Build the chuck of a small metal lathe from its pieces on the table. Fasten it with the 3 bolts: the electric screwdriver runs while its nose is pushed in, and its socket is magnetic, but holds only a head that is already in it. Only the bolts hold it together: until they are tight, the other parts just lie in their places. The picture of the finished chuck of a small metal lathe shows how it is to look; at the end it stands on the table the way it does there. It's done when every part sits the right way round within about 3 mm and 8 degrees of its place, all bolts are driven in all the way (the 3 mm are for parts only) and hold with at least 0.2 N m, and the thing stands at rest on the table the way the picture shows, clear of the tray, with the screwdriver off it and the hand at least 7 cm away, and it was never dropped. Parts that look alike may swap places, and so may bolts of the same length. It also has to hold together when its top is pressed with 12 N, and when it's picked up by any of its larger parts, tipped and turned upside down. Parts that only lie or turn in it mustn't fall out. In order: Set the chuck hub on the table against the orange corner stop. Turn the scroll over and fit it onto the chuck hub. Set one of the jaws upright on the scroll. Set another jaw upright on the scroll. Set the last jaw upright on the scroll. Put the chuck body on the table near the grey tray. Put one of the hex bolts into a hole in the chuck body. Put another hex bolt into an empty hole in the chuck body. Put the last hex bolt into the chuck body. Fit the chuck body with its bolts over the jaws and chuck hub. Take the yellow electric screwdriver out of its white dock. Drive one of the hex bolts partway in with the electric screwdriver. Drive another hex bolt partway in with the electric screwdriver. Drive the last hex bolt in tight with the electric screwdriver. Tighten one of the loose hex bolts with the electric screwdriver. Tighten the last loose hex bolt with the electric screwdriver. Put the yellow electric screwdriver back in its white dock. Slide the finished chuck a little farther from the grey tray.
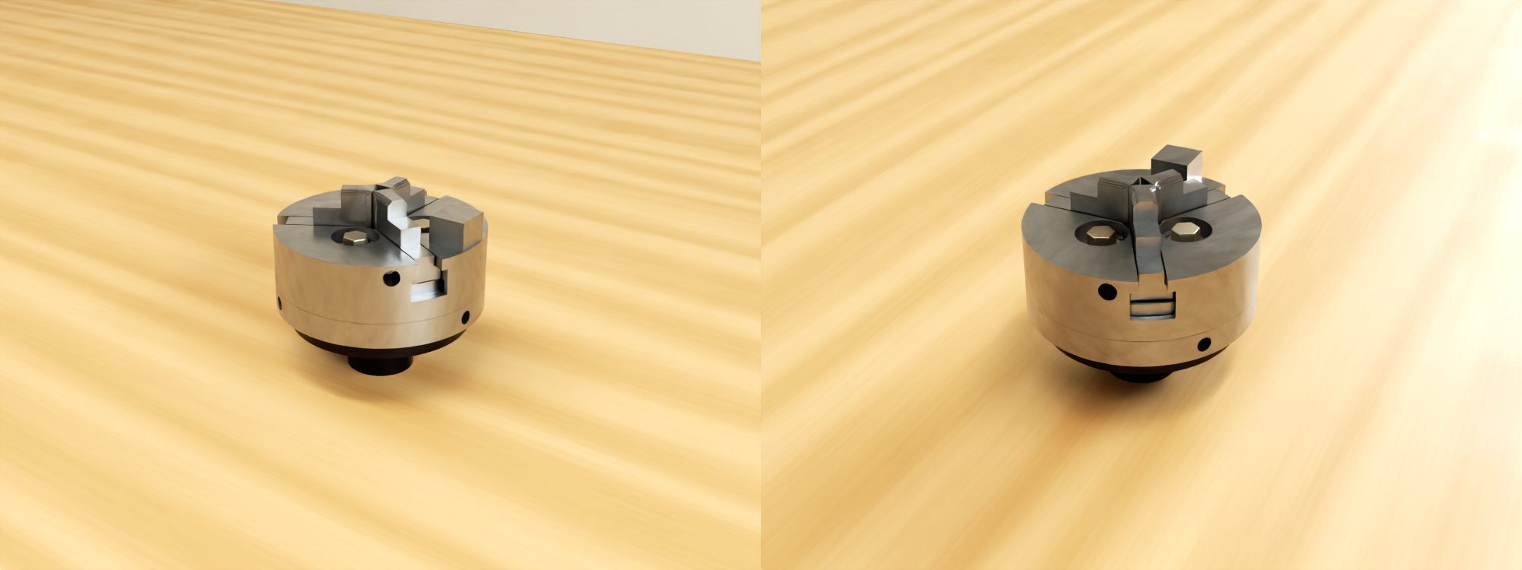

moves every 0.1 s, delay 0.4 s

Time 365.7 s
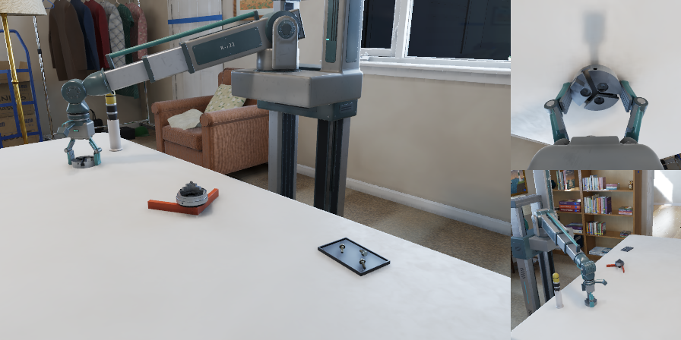C518 R360595571500600500401500511075e383532576

R537466469
R542466465
R544468463
R545473461499500499500
R547477461
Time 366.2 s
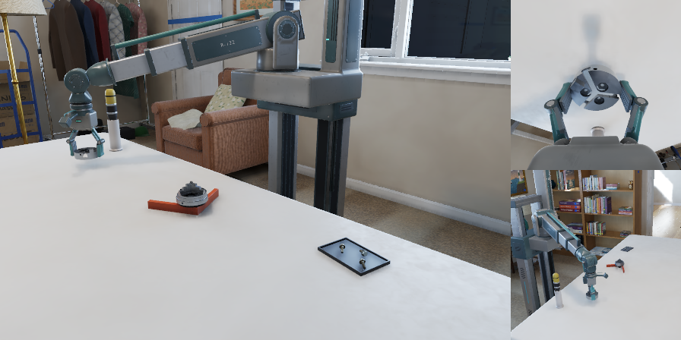C518 R368584564500600500401500511075e391522570

R547481460
R547483460
R548486459
R549489459
R551492459
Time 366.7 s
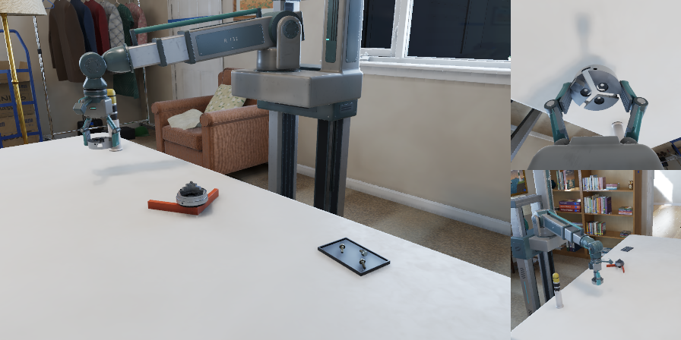C518 R389572546501600499401501511075e409512558

R551494458
R552495458
R551495458
R551496459
R550497459
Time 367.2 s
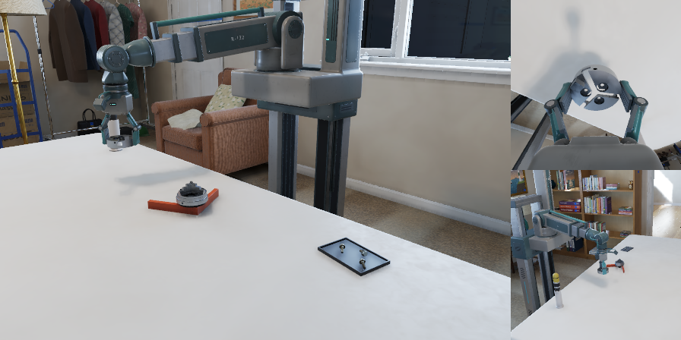C518 R408569531500600500401501511075e428508545

R550498459
R550499459
R549499459
R548499459
R548500459
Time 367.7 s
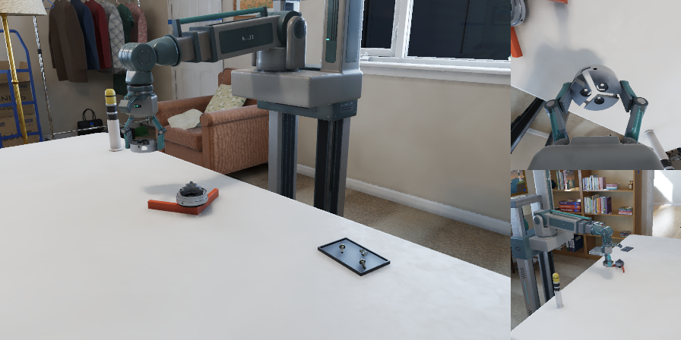C518 R429567513500600500401500511075e446507531

R548502459
R549503457
R549503456
R550503457
R551504459
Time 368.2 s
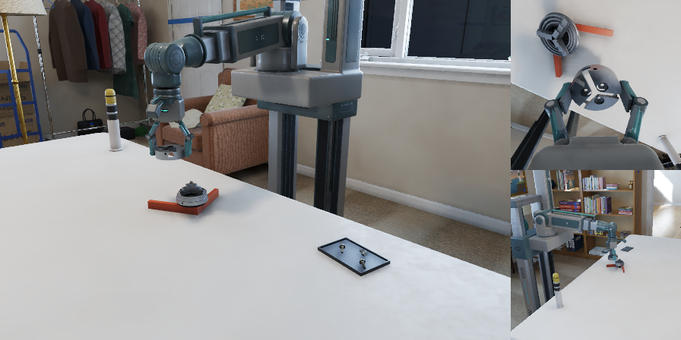C518 R450568496500600500401500511075e462507517

R551506459
R551507458
R551508458
R550509459
R548514461
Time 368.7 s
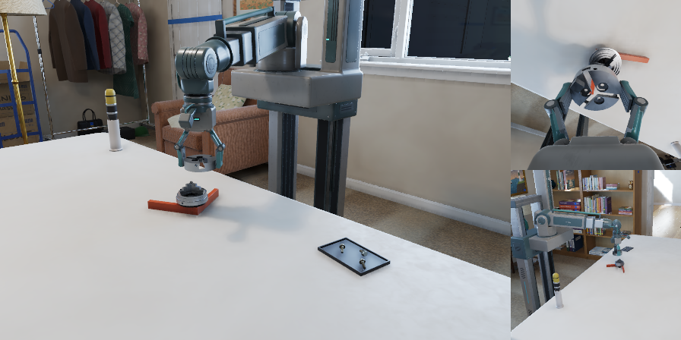C518 R473570477500600500401500511075e479509501

R545520462
R543526462
R543528462
R543528462
R542529464
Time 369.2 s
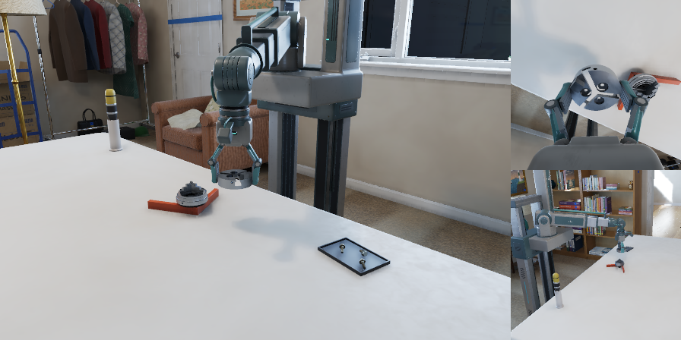C518 R491575461500600499401500511075e495514485

R534529472
R525528480
R514524490
R506518495
R502513498
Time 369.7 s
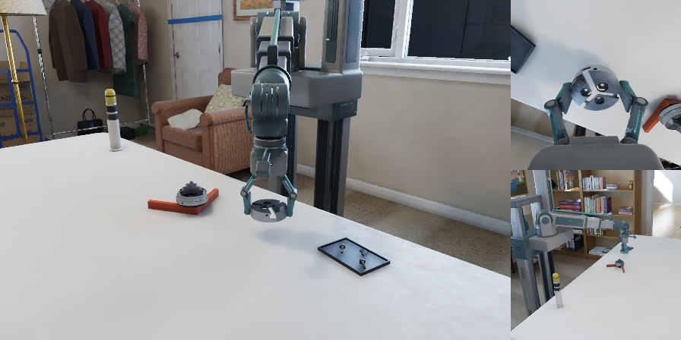C518 R509589445500600499401500511075e509525470

R500508500
R500504500
hold
hold
hold
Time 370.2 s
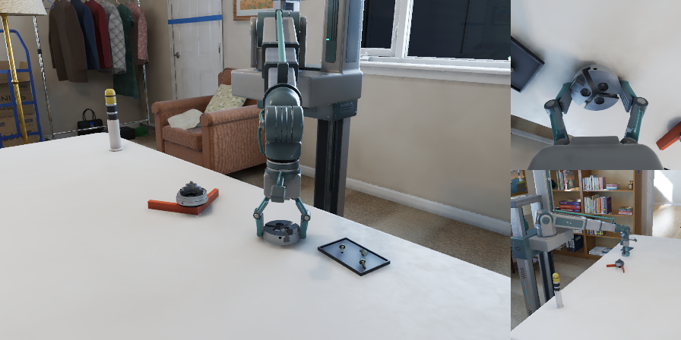C518 R512595443501600499401501511075e512532467

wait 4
R500501500500500500517
hold
hold
hold
R500499500
R500495500
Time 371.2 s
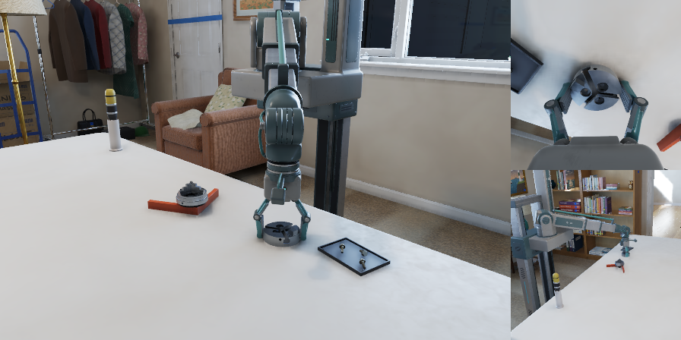C518 R512596443500600499401500511084e512532467

R500488500
R501481501
R502475501
R502475501
R501477500
